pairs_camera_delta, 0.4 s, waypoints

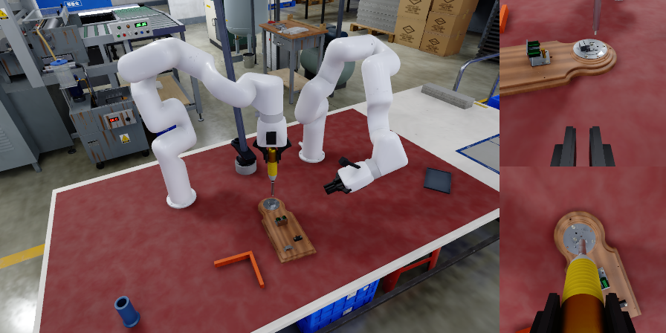R 80 -39 1053, 6 80 60, 99 1 -11, 34. L 313 81 1137, -87 44 24, -8 -59 80, 10. Camera 858, -6 -80 -60

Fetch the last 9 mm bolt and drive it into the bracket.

R: position x=+1 y=+18 z=+14 rotation rx=-0.3 ry=+0.1 rz=-0.1 grip=-13 | L: position x=+0 y=+0 z=+0 rotation rx=+0.0 ry=+0.1 rz=-0.1
